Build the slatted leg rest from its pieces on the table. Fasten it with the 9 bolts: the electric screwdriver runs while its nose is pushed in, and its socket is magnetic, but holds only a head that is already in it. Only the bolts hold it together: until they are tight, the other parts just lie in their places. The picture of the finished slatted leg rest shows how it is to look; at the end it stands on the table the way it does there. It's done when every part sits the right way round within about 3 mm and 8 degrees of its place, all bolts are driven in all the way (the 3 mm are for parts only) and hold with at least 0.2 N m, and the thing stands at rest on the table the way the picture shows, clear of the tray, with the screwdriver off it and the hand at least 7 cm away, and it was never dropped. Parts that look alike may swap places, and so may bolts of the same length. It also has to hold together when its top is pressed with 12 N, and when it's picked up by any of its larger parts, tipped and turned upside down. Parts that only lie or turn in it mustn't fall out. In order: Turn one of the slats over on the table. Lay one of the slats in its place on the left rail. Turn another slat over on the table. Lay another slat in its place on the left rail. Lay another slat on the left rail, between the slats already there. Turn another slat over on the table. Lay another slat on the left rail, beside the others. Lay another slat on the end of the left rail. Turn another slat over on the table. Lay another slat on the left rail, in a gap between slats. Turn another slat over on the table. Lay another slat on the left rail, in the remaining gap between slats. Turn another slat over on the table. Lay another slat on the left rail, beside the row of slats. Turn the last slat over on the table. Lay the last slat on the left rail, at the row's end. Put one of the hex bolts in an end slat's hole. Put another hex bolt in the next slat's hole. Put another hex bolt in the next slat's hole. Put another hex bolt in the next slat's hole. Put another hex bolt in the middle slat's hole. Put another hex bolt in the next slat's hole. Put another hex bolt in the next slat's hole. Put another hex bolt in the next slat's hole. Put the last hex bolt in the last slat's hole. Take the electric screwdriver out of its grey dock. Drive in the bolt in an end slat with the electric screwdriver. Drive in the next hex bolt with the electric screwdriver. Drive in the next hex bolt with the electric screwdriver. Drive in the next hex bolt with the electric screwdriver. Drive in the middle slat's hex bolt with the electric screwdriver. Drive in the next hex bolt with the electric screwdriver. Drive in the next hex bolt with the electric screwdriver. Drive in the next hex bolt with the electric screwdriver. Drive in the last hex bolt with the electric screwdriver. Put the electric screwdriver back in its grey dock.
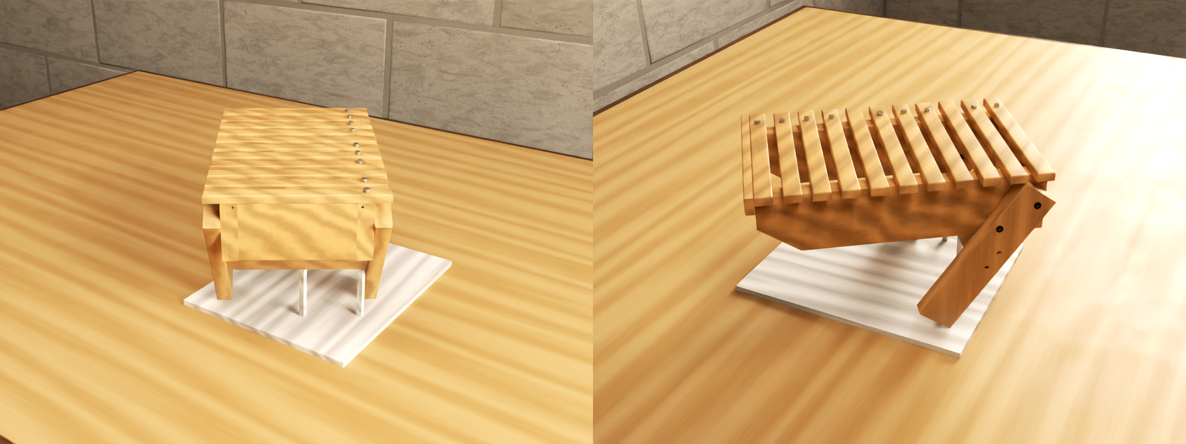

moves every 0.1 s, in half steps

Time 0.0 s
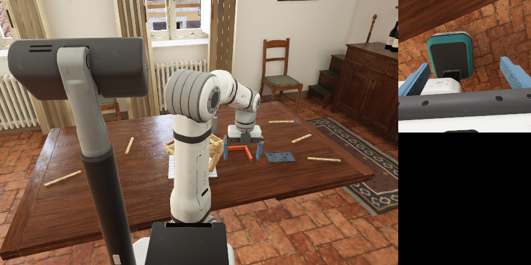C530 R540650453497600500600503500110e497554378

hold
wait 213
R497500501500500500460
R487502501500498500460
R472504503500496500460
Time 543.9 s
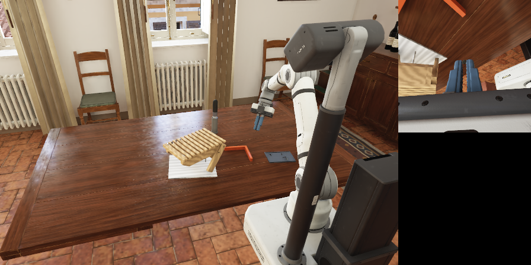C530 R573675552470585457585503448006e595582495

R431464506521470490500
R436472505523472491500
R439480505523472491500
R435486504523472491500
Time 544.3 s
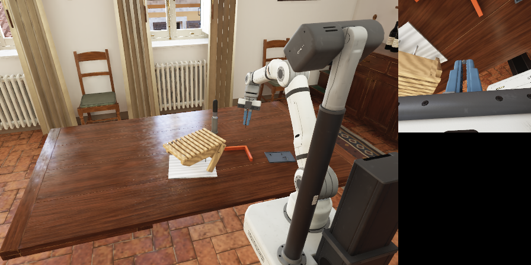C530 R559669553485593467595503468006e586578489

R430492503523472494500
R428498502525470495500
R431498499526470498500
R429498498526472498500
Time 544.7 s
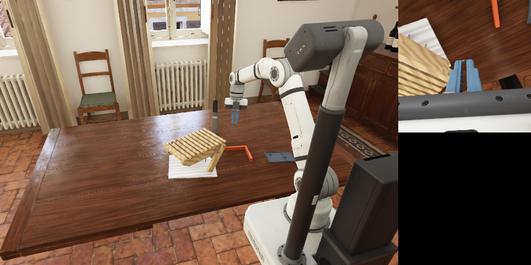C530 R544668554495598482599503489006e578576484

R430500496524472500500
R430500496524470500500
R431502495525470502500
R428500492524472504500
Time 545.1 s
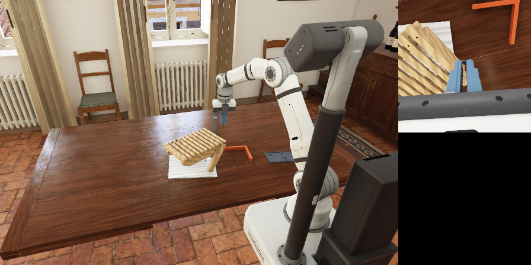C530 R529668553497600499599503512006e572574478

R426500488524472504500
R422500486525470505500
R422500483524470507500
R424500480523472508500
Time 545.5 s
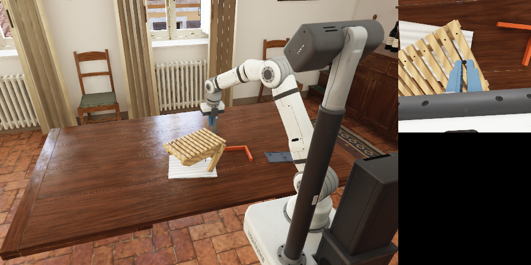C530 R513668550492598516594502533006e567572472

R424502477522472510500
R422502476523470513500
R422504476523470513500
R424504473520472513500
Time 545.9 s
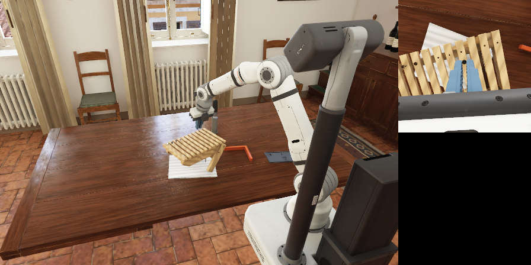C530 R496669546480594529585502553006e563570466

R433510474517476511500
R452522482510484509500
R472532491506490506500
R489530498
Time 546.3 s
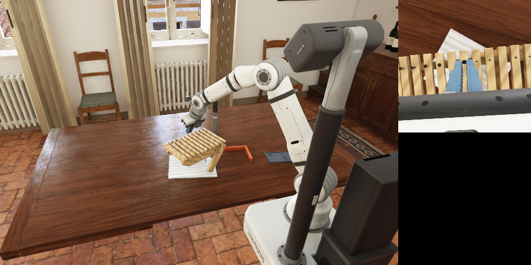C530 R486673542470589533577503564006e560571465

R497518501502498501500
R500508500
hold
hold
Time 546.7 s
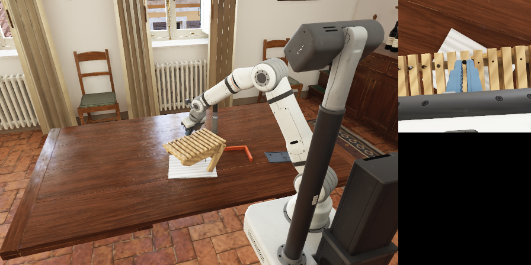C530 R485676542469589534577503564006e559572466

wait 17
R501500498
R504502498
hold
R503502499
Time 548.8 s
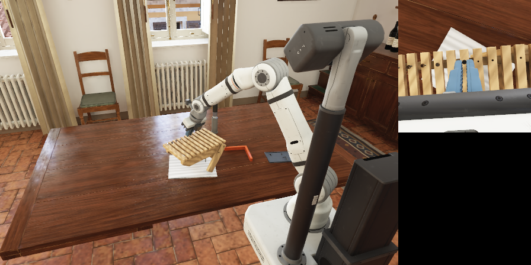C530 R486676541469589534577503564006e559572466

hold
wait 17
R500502500
hold
R500502500
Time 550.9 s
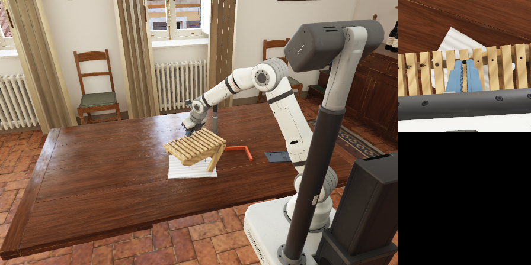C530 R486676541469589534577503564006e559572466

R501502498
hold
R498502499
R498502499
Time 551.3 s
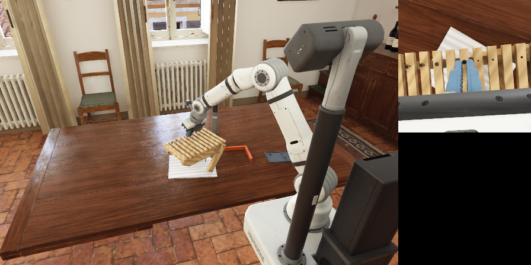C530 R486677541469589534577503564006e559572466

R500504500
hold
R501502498
R501502498
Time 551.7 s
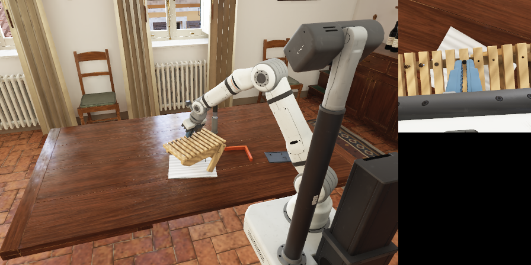C530 R486678541469589534577503564006e559572466

R501502498
hold
R501502498
R501502498
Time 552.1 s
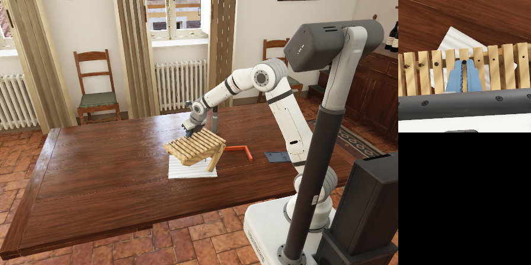C530 R486678541469589534577503564006e559572466

hold
hold
hold
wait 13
R501502498
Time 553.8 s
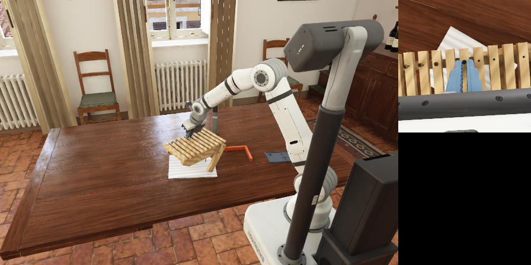C530 R486678541469589534577503564006e559573466

hold
hold
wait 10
R501500498500500500515
R501500498500500500506
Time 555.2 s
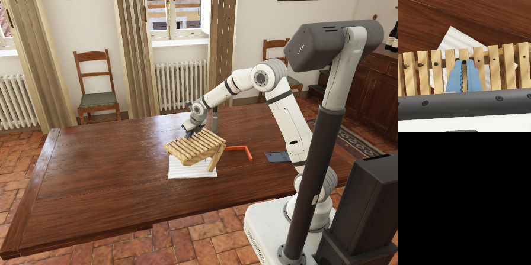C530 R486679541469589534577503564006e559573466

hold
R500498500
hold
hold
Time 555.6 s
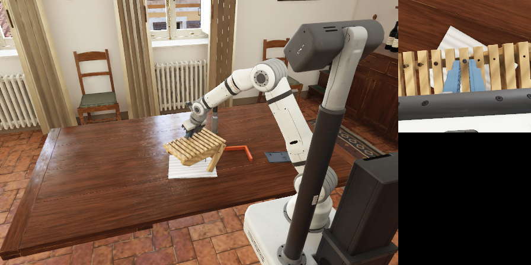C530 R486679541469589534577503564012e559573466

hold
hold
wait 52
R500490500
R500478500498500499503
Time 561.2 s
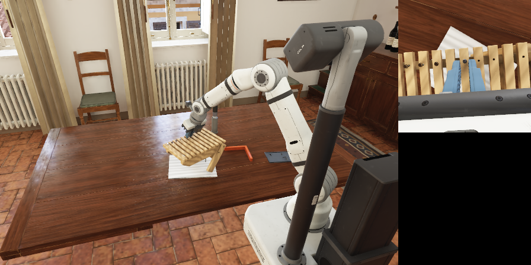C530 R486677541469589534577503564012e559572466

R515472506495508497500
R538474516492518494500
R556480524488524492495
R567488526485530490500
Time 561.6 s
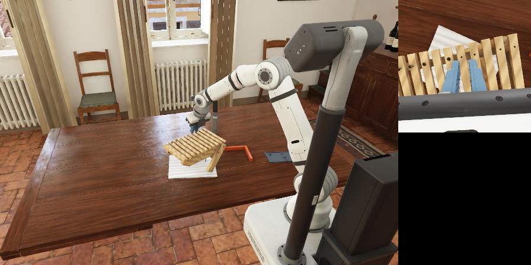C530 R495672545477592531585503553011e562571466

R571496527482532490500
R573500525482532490500
R573498525481532492500
R570498521483534493500
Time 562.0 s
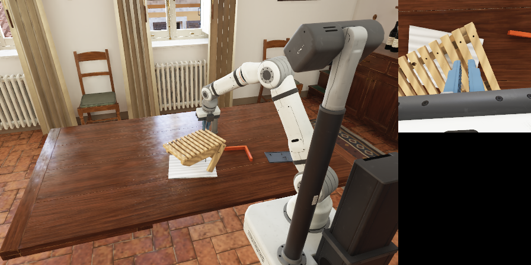C530 R510672550489597522595503531010e565571470

R571498519482534495500
R573498518482532495500
R571498519481532497500
R568498517479532498500
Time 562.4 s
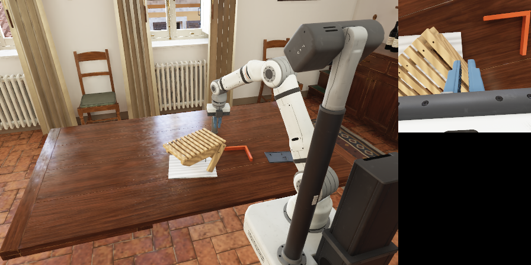C530 R525672554496599510600503507010e570572475

R568498514479532498500
R569498513481532499500
R568498510482532502500
R568496507481532504500
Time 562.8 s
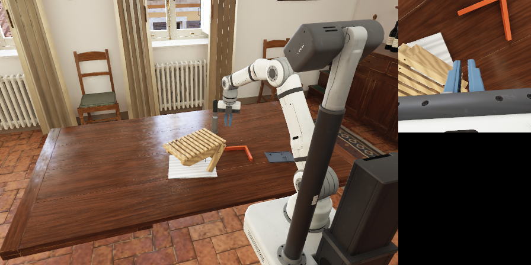C530 R540672557496600497598504483010e575574480

R566496506481532504500
R564496505481532504500
R562498501481532507500
R562500498483532508500
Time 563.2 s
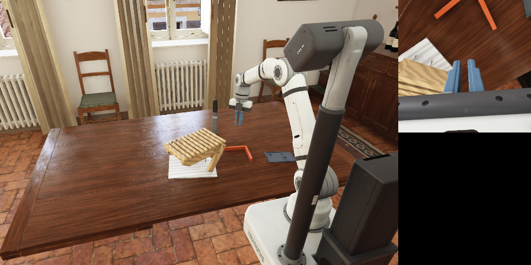C530 R553671557489598484591504459010e582575484

R562500498483532508500
R563496499483532510500
R564498498483532510500
R565504496483532510500
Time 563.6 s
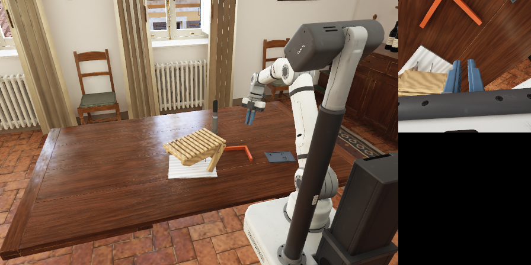C530 R567671557477595476579503439010e590576487

R561512495485532512500
R560516497487534513500
R559516494488532514500
R559518492487532515500
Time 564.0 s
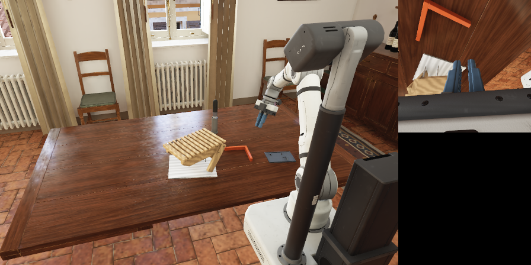C530 R579674556462589474561503421010e599577489

R558522493489532517500
R558526496489532517500
R555532494492532516500
R553538493492532516500
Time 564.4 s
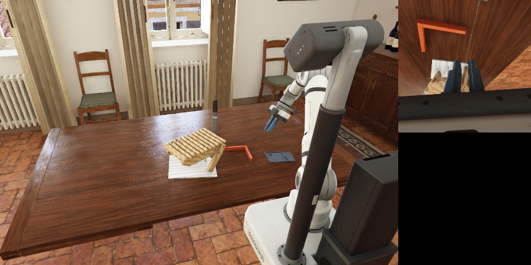C530 R591680555446581479540503409010e609579491

R553546490493532517500
R556554489494532520500
R557558488495532518500
R557560488495532518500
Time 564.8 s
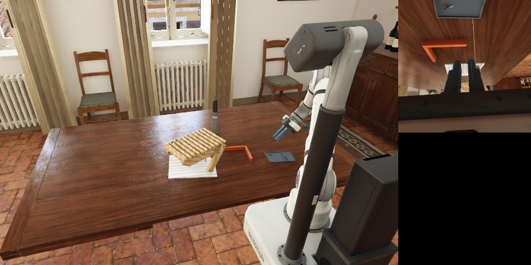C530 R603692553432572490517503402010e621584494

R558560486498532518500
R560562483499534519500
R557560483499532519500
R552560487500530517500
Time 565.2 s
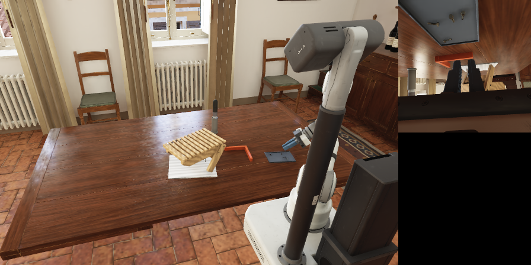C530 R615705550422562507493502400010e635592496

R540558491501524513500
R527552492502516508500
R515540496501508506500
R506528499
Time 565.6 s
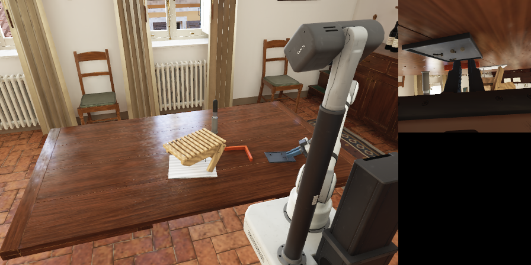C530 R620715548419556515483502402010e644600498

R503516499
R500506500
hold
hold
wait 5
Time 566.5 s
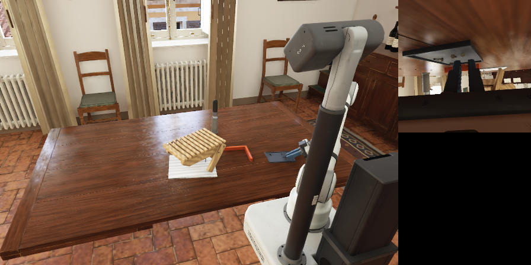C530 R620716548419557515483502402010e644602499

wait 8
R498504499
R497508501
R497510501
R500508500
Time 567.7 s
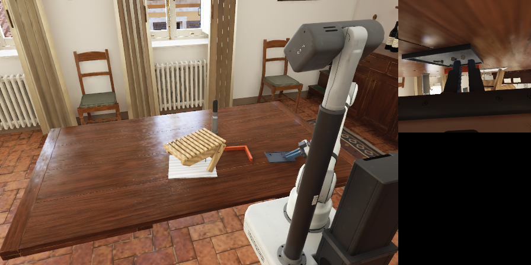C530 R620717549419557515483502402010e644603500

R501506498
R502504501
R502504501
hold
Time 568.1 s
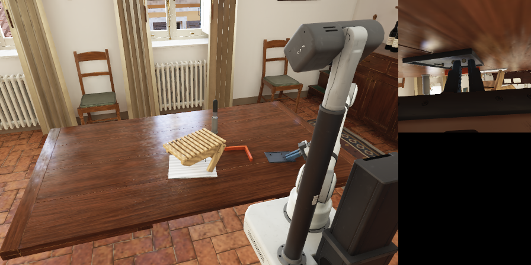C530 R620719549419557515483502402010e645604500

R500504500
R500504500
R500504500
R500500500
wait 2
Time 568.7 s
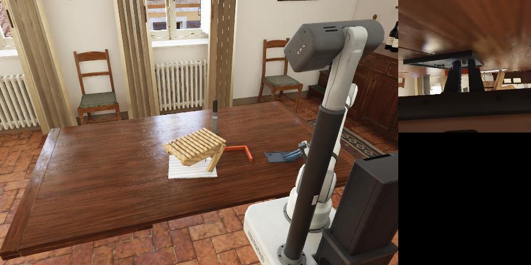C530 R620719549419557516483502402010e645604500

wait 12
R500500500500500500490
hold
hold
hold
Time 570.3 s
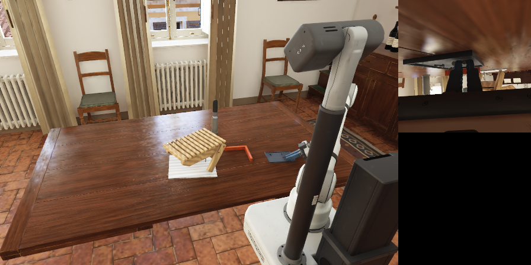C530 R620719549419557515483502402006e645604500

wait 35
R500498500
R500490500
R498476499
R486454500499494494500
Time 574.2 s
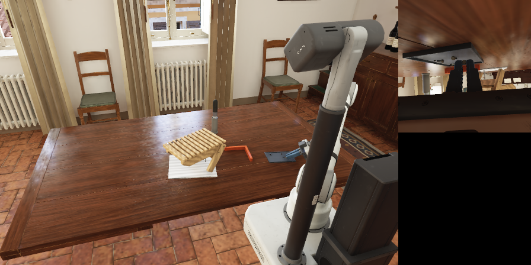C530 R620716549419557515483502401006e644603499

R469434503500484490500
R454426510500474486500
R448426516500470483500
R448426516499468480500
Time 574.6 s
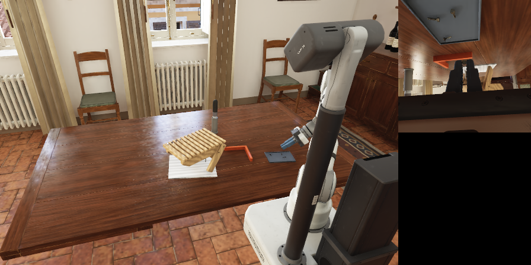C530 R611700551425566500502503400006e633591496

R449426511501466481500
R448428509502466482500
R447430510502468482500
R443434512505468482500
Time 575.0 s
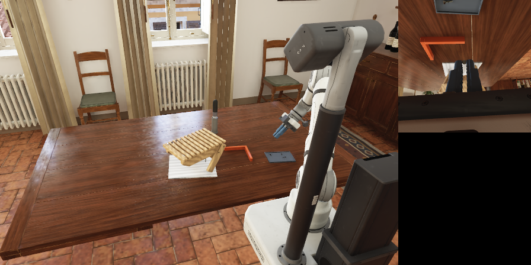C530 R599685553437576485526503404006e619582493

R443442512507466483500
R446452512507466483500
R449458511507468483500
R447464510510468482500
